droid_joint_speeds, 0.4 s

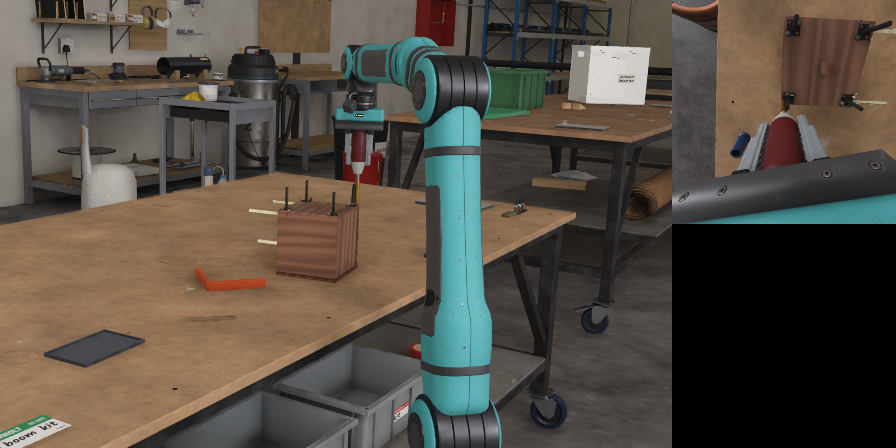R joints 44 6 86 0 88 20, 538 -454 265, 0 0 -100, 90 44 0, 35. Base. Camera -501 1337 555, 51 -83 -21, -85 -53 3

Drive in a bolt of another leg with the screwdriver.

[0.00, 0.00, 0.00, 0.00, 0.00, 0.00, 1.00, 0.000, 0.000, 0.000]
